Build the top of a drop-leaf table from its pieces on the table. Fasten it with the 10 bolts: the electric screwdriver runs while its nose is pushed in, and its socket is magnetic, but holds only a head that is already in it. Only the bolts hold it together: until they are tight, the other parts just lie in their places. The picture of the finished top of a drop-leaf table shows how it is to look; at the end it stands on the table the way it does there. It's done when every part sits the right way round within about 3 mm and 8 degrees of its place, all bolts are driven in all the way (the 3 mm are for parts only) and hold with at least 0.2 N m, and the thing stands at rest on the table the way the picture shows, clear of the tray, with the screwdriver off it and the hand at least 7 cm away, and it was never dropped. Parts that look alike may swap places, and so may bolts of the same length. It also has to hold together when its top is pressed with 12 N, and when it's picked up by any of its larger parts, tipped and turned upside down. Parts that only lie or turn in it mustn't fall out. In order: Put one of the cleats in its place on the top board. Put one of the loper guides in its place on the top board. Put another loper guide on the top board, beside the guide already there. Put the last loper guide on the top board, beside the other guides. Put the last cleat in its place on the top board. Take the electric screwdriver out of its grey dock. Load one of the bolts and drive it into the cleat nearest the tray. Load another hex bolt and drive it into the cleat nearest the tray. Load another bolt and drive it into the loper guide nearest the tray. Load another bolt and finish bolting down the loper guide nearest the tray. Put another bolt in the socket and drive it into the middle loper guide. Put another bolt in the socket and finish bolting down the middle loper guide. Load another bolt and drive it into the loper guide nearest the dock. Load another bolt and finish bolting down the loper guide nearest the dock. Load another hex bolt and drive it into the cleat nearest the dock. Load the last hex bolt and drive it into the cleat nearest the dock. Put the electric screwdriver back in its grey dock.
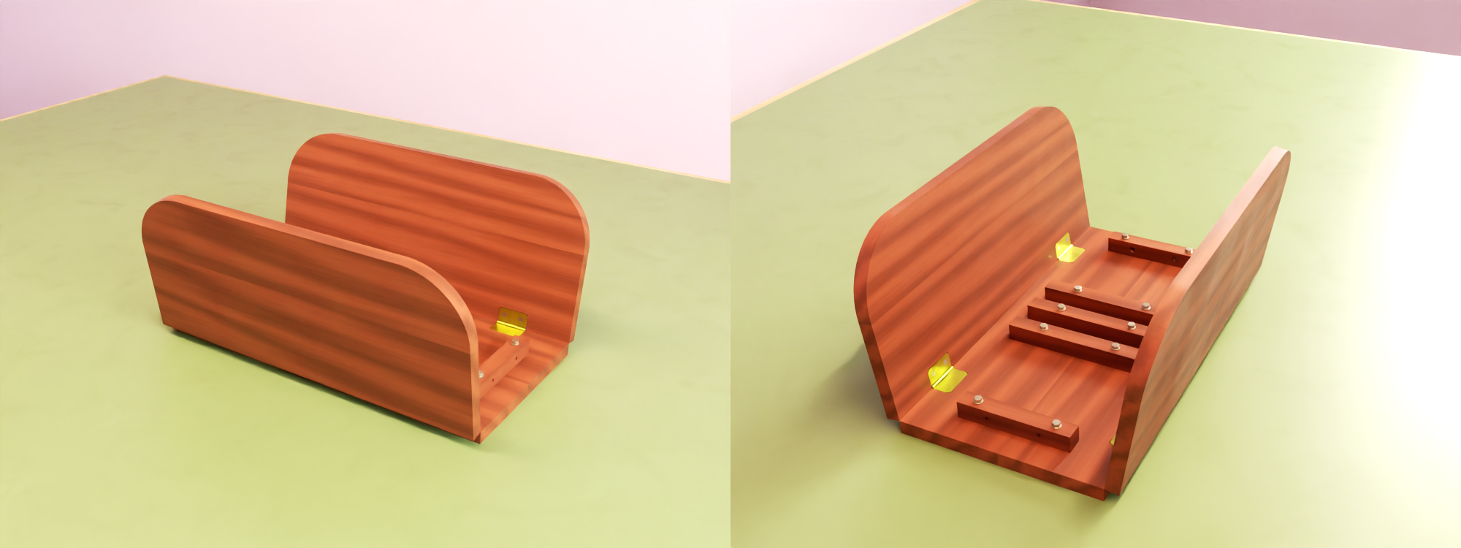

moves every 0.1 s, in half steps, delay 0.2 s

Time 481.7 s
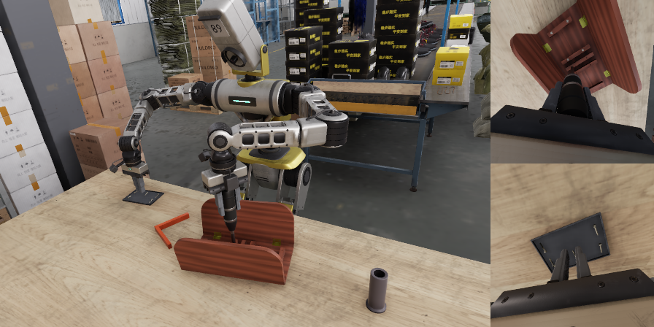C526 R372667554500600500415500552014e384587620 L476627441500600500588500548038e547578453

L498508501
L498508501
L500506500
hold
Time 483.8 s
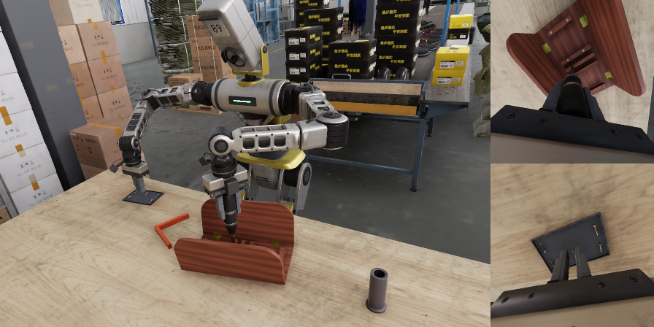C526 R372667554500600500415500552014e384587620 L476630441499600500588501548038e547579453

L503508501
hold
hold
hold
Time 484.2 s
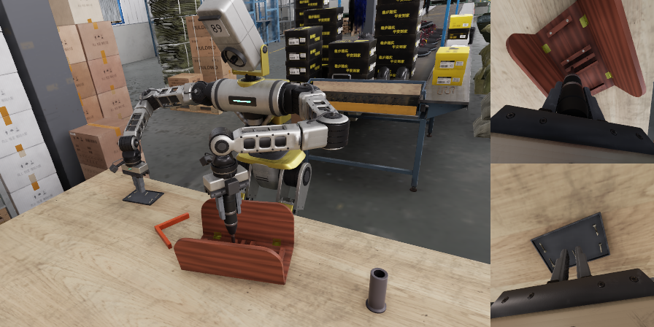C526 R372667554500600500415500552014e384587620 L476630441499600500588501548038e548579453

hold
L502508499
L502510499
hold
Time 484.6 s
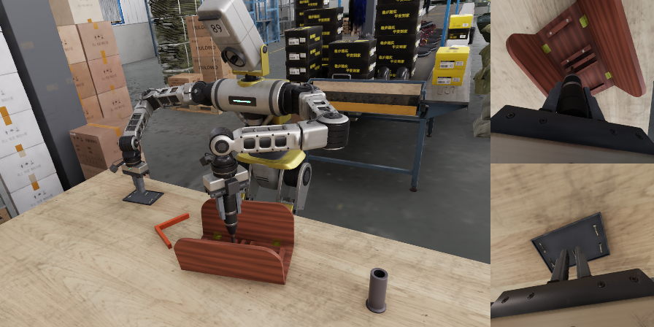C526 R372667554500600500415500552014e384587620 L476630441499600500588501548038e548579453

L501510502
L500504500
L501494497
L501488497
